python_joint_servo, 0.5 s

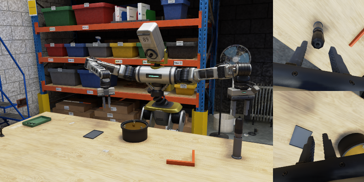R joints 124 59 -121 122 -78 75 -160, 380 -227 159, 7 7 -100, -61 79 1, 19. L joints 116 62 -110 48 -83 100 14, 459 574 232, 0 0 -100, 50 -86 0, 50. Torso joints 332. Base. Camera 1634 596 602, -88 -42 -23, -43 90 -3
right.servo_j([2.159, 1.036, -2.109, 2.136, -1.367, 1.310, -2.796])
right.gripper.move(0.019)
left.servo_j([2.022, 1.087, -1.921, 0.834, -1.454, 1.751, 0.251])
left.gripper.move(0.050)
torso.move(0.332)
base.move(0.000, 0.000, 0.000)

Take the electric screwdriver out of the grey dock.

right.servo_j([2.154, 1.099, -2.089, 2.102, -1.345, 1.454, -2.883])
